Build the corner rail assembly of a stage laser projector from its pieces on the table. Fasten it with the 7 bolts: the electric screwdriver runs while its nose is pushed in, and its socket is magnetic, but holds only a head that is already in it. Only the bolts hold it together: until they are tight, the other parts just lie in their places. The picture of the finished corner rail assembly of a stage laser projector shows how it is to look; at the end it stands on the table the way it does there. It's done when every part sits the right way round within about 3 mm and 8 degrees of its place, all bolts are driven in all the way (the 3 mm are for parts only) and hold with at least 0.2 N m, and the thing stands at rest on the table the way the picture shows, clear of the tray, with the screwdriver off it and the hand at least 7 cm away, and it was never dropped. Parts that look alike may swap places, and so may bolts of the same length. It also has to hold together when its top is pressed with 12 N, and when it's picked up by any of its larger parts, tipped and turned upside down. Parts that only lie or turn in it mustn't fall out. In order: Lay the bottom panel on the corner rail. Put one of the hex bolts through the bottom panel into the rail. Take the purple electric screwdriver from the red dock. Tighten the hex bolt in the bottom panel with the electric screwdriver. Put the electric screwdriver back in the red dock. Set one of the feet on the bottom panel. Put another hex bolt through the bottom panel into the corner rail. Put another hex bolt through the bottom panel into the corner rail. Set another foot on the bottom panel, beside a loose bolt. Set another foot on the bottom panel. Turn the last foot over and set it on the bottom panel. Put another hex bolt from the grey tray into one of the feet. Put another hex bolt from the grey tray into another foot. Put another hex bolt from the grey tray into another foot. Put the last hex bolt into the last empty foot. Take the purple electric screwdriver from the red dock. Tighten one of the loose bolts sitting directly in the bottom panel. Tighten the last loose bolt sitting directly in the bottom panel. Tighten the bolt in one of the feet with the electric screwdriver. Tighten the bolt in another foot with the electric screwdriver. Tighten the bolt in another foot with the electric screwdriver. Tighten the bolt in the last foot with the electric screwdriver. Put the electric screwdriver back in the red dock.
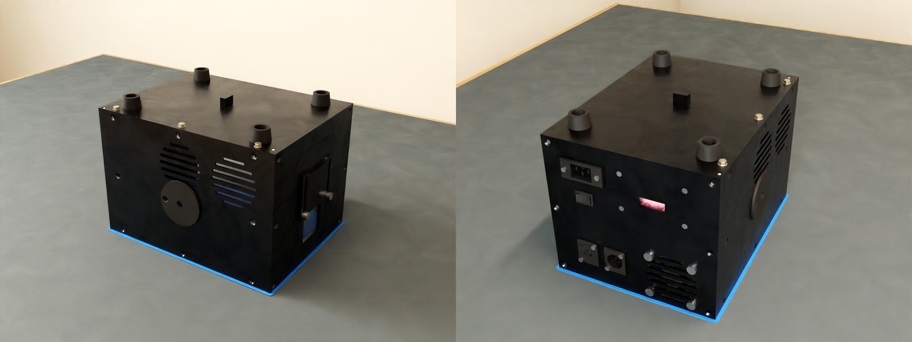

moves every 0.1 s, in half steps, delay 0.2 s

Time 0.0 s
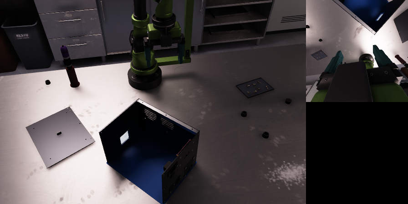C543 R503621429500600500401500488094e483571504

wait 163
R497502499500500500460
R490506498500502500460
R478512496500506500460
R461522493500512500500
R444532490500518500460
R431540487500522500463
R422546483500524500500
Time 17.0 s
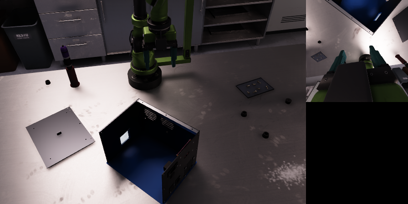C543 R498624428500600500400500493067e483571504

R418550483500524500500
R416550484500524500500
R415550487498524501500
R415552487499524503500
R416554484501524502500
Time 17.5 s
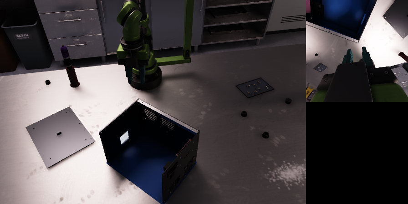C543 R477637424501600500401501515030e481572501

R416554484500524500500
R416554488500524500500
R417554495500524500500
R416554497498522501500
R417554499498522501500
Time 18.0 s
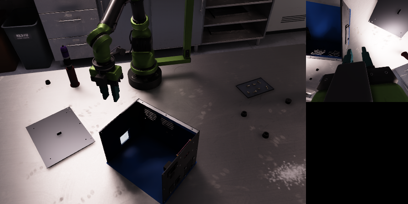C543 R454651420500600501407500537030e478574491

R418554501500522500500
R418552501500522500500
R419552504498522501500
R419554507499522503500
R419556507501522502500
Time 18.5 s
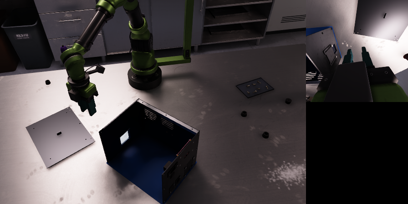C543 R431666420501600501417500556030e471579479

R420556506500522500500
R419556509498522501500
R421556508498520501500
R429550506500518500500
R440540505500516500500
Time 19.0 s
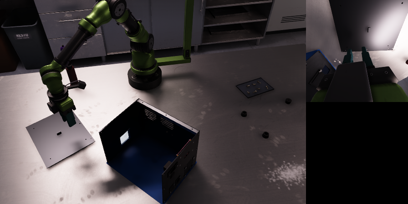C543 R408682422500600500431500572030e460588468

R460528504499512503500
R477516503499506503500
R489508501
hold
hold
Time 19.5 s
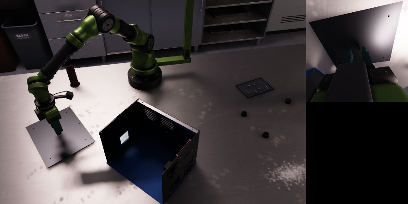C543 R395692423500600500441500580030e450597462

hold
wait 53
R501500502
hold
hold
hold
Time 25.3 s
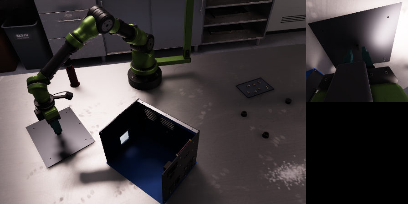C543 R394692423500600500440500580030e450597462

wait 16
R502502504
R505504506
R512508510
R515512513
R518516513
R518518513
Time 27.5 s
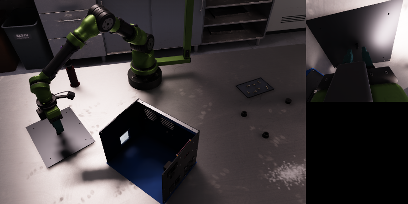C543 R396693425500600500440500580030e451596463

R513518509
R507518505
R502516504
R499512503
R500508500
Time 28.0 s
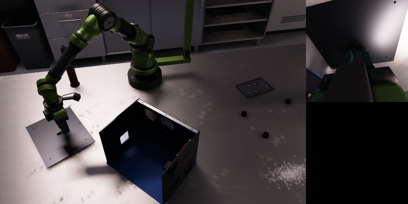C543 R399698428500600500440500580030e452595463

R500506500
hold
hold
R500500500500500500470
hold
hold
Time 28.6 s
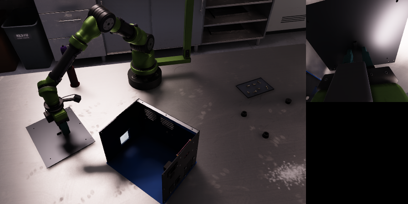C543 R399700428500600500441500580030e451596463

hold
hold
hold
hold
hold
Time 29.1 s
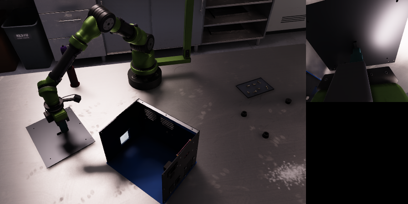C543 R399700428500600500441500580000e451596463

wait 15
R500500500500500500530
hold
hold
hold
hold
hold
R500498500
R500494500
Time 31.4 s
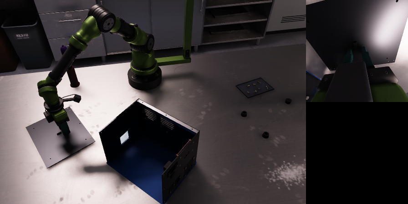C543 R399700428500600500441500580030e451596463

R500486500
R500474500
R500466500
R500470500
R501480502
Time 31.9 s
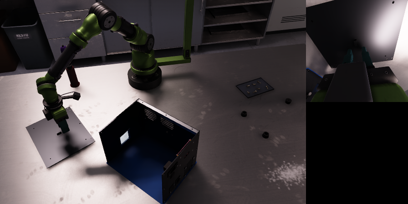C543 R399696428500600500441500580030e452594464

R500490500
R500496500
hold
hold
hold
hold
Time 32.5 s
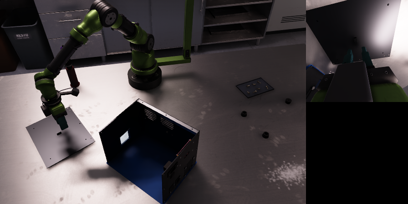C543 R399692428500600500441500580030e454592465

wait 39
R494500496
R476502483
R466502472
R478500482
hold
R500500500
hold
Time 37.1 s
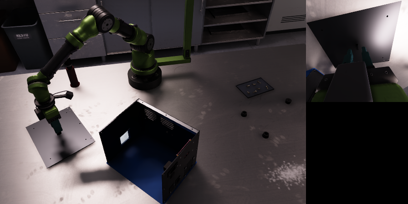C543 R394692424500600500440500580030e450597463

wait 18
R500506500
R500512500
R500518500
R498522501
R498524501
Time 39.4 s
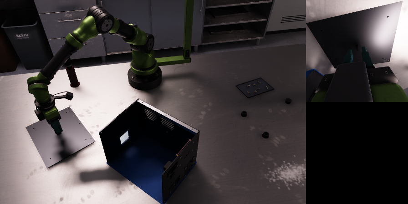C543 R394693424500600500440500580030e450597462

R498520501
R500514500
R500510500
R500508500
hold
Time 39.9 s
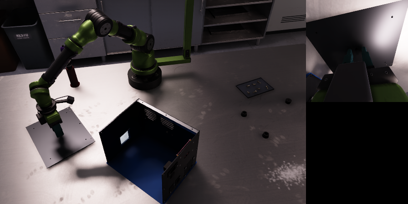C543 R394698424500600500441500580030e448599461

R500502500
R500502500500500500470
hold
hold
hold
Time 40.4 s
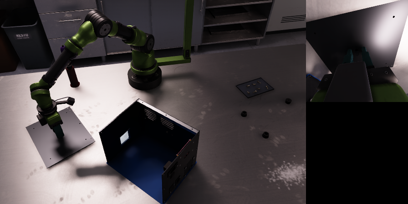C543 R394700424500600500441500580030e448600461

hold
hold
hold
hold
hold
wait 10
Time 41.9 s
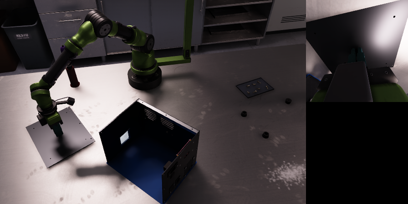C543 R394700424500600500441500580008e448600461

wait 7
R500496500
R502490499
R499480498
R499468498
R502454499
R506440499
R510426497
